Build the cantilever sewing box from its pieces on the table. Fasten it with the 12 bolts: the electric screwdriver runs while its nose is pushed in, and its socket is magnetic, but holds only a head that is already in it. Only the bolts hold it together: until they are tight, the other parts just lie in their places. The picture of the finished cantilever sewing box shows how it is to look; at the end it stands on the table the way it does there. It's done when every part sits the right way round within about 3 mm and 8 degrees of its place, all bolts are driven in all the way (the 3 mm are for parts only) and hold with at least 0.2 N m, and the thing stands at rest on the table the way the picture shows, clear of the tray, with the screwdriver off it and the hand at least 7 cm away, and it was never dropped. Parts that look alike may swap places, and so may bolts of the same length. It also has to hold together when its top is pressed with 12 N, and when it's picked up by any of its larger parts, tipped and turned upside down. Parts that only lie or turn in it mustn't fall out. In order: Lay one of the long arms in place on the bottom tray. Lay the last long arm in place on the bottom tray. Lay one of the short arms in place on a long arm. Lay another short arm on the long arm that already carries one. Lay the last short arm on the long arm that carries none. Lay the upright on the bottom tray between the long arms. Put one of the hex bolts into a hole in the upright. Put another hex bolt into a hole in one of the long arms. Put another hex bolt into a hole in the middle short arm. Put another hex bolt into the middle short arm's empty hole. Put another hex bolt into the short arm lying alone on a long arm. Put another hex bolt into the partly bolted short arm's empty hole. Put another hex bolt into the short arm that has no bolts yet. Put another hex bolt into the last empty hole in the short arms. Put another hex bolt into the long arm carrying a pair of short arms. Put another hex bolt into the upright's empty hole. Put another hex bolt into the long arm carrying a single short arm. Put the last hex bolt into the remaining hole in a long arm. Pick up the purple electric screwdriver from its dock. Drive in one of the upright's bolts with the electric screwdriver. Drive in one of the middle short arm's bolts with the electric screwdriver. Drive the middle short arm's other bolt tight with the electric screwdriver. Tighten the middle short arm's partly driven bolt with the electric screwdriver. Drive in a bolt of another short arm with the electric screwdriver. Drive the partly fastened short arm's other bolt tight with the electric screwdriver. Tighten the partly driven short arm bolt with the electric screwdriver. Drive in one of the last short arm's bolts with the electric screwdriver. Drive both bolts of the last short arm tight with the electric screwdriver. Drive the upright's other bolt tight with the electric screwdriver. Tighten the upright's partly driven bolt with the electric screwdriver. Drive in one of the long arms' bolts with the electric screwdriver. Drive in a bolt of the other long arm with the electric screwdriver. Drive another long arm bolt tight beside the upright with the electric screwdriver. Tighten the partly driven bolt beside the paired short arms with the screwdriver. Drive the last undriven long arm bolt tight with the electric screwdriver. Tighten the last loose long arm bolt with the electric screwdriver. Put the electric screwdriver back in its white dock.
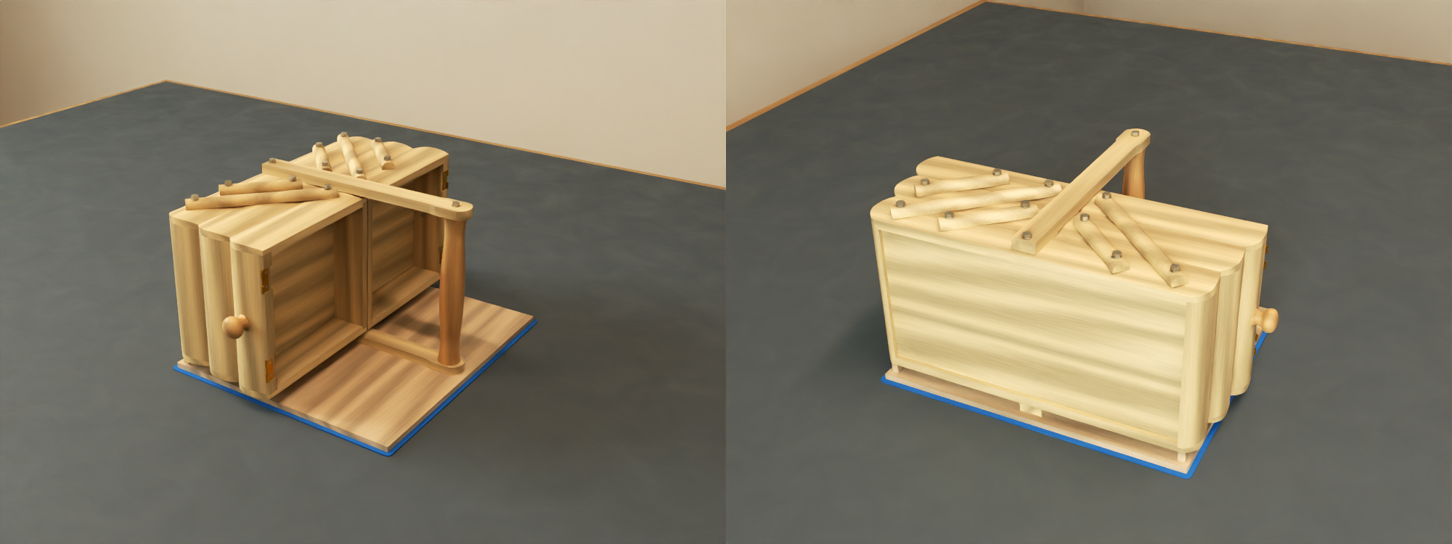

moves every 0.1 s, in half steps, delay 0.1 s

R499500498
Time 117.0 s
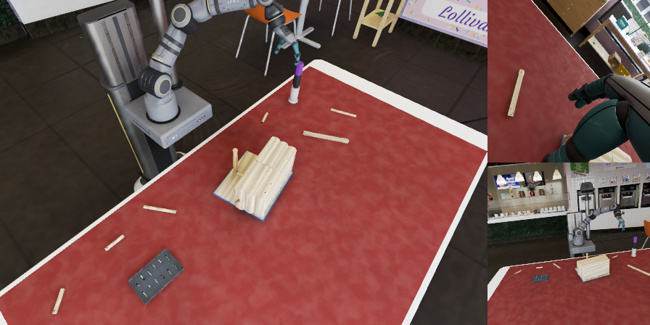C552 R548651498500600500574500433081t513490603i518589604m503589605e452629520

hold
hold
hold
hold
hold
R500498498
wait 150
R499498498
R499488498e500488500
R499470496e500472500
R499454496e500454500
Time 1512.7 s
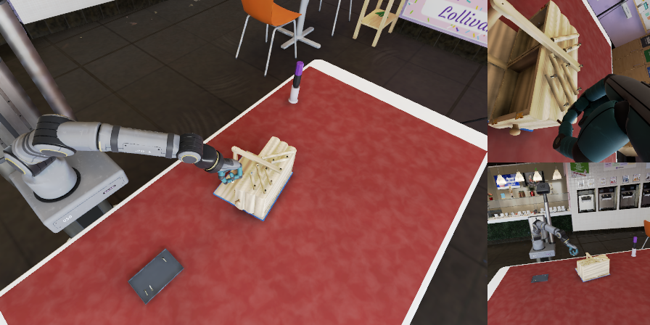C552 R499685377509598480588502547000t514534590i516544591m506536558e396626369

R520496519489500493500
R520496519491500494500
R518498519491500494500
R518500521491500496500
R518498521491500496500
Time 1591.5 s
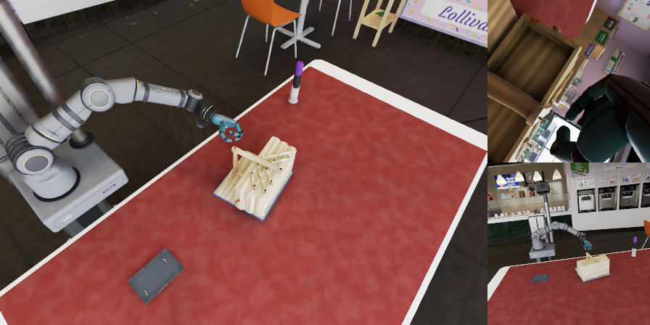C552 R499689424528535410595500530002t514528591i515550591m506536562e395641426

R438480422500554502500
R429494409500560502500t500502500i500499500
R424504404500560500500t500502499
R421508401500558500500i500498499m500500498
R422510397500556500500t500502499
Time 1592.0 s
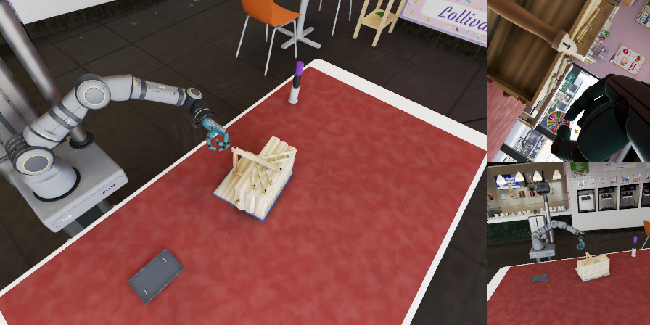C552 R483686406491535407599500490001t514530590i515550591m506536562e394637424

R422510395500554500500m500500498
R424512396500554500500m500500498
R424514396500552500500
R424514396500550502500
R422512395500550500500m500500499
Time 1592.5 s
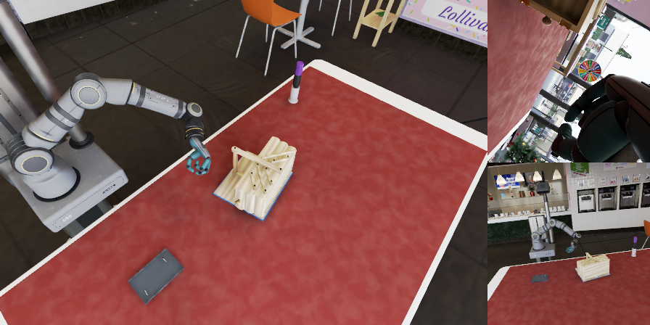C552 R465689384455535418587499451000t514531590i515548591m506536559e395633419

R422514397502550499500i500499500
R422516397505548495500
R422516397510546492500
R422516395511546488500t500499501i500501501m500500504
R422516395511546486500i500501501
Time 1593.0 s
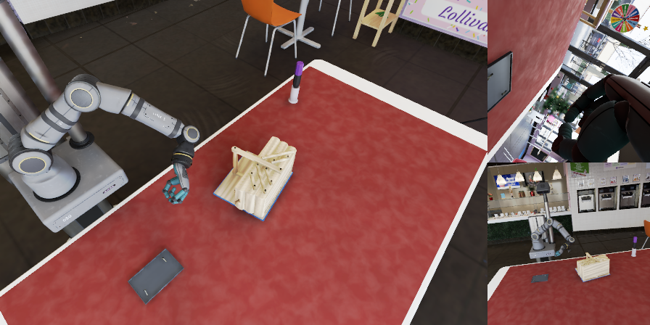C552 R446692362429540441564500423000t514531590i516548591m506536558e396629411

R420518395512546484500
R418518396510544484500
R417516398510544482500
R417516398509542480500
R418518396509542478500
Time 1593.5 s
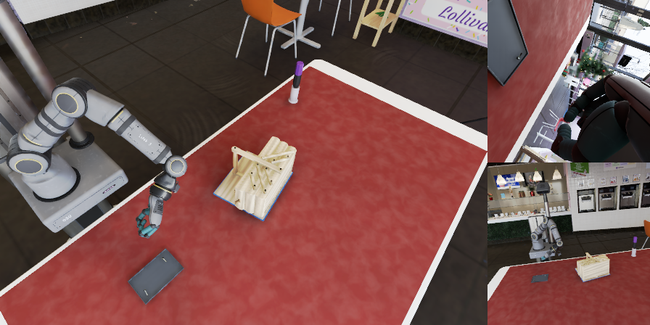C552 R428697339420553472533501406000t514531590i516549591m506536562e396623400

R416520396507542477500
R416520396506542477500
R415520398502540474500
R415518400502540474500
R414516402501538471500
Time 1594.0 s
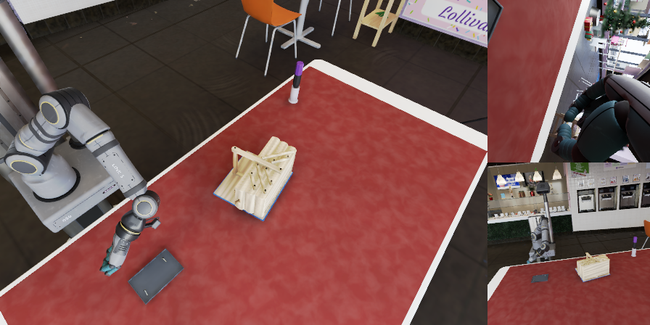C552 R409702317427568500501502400000t514531590i516549591m506536562e395621387

R412516403499538471500
R412520403497538470500
R414522404495538470500
R416522402493536470500
R416522402490536471500
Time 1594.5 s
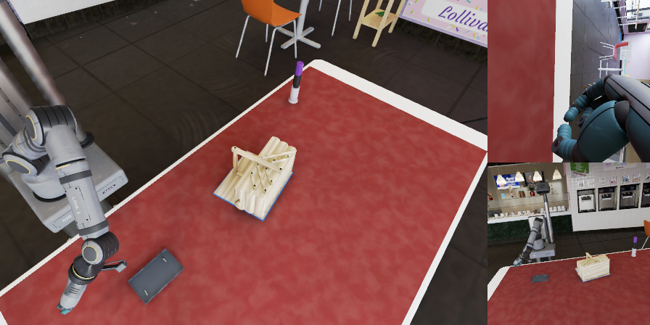C552 R390707296447583519471504404000t514531590i516549591m506536562e393621372

R414522402488536471500
R414526404487534470500
R413526405485534470500
R415528408483532469500
R415528408481530469500
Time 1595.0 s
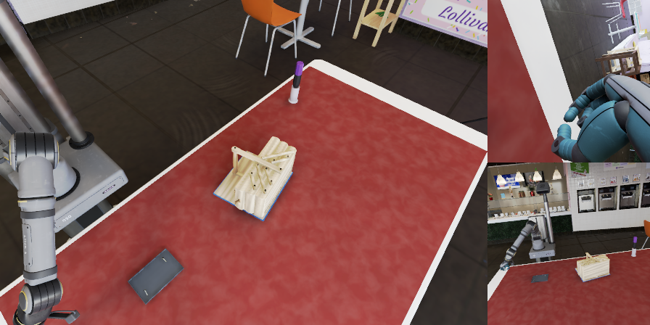C552 R372713274474594522447505415000t514531590i516549591m506536562e388625355

R415532408478530470500
R415534406476524470500
R417534408474516469500
R419534409472508469500
R420536413472504469500
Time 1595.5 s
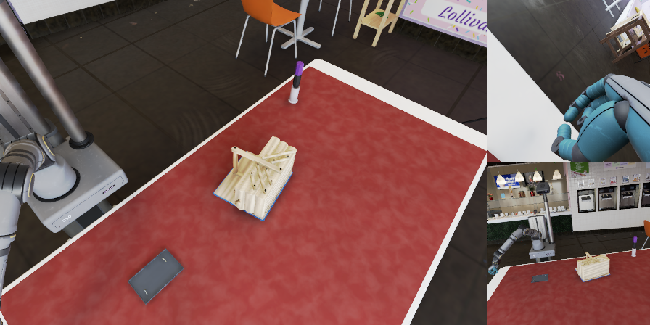C552 R354721253500600509433507426000t514531590i516549591m506536562e377632339

R430538424472500471500
R441536437474500471500
R461534456479498476500
R474528471485500484500
R489522487492498492500
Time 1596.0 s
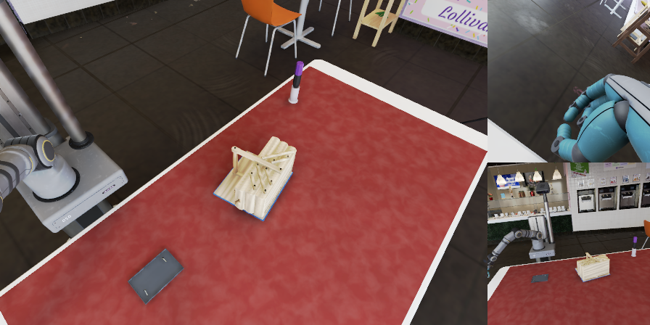C552 R340729237521597491434508426000t514531590i516549591m506536562e359639328

R497510495
hold
R502500500498500500500
hold
hold
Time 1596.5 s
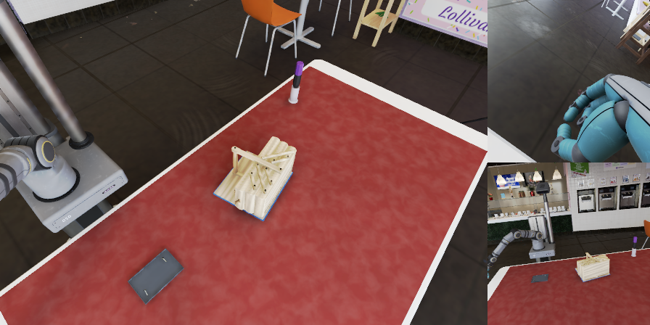C552 R339731236524596488434507425000t514531590i516549591m506536562e355641327

hold
hold
B500504500
B500513500
B500526500
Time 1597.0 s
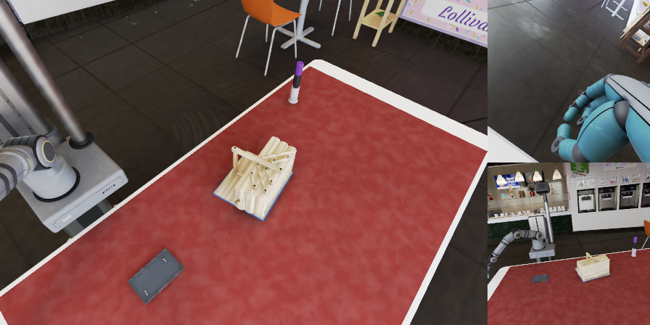C552 R340731237524596488434507425000t514531590i516549591m506536562e356641327

B500539500
B500550500
B500558500
B500563500
B500565500
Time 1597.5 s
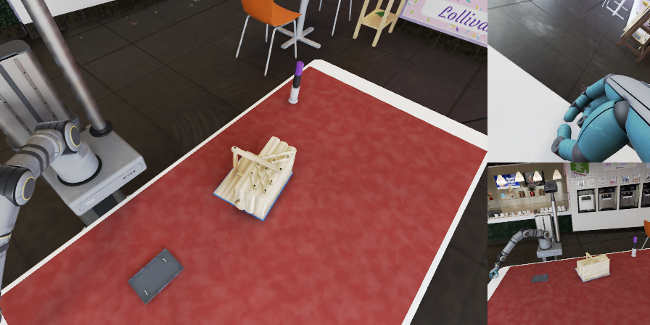C552 R356731255524596488434507425000t514531590i516549591m506536562e370641343

B500565499
B500562499
B500555500
B500546500
B500535500
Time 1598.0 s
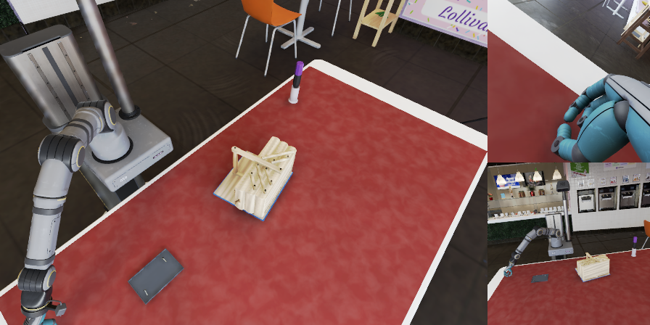C552 R377731278524596488434506425000t514531590i516549591m506536562e391641367

B500522500
B500510500
B501508500
B502516500
B503529500
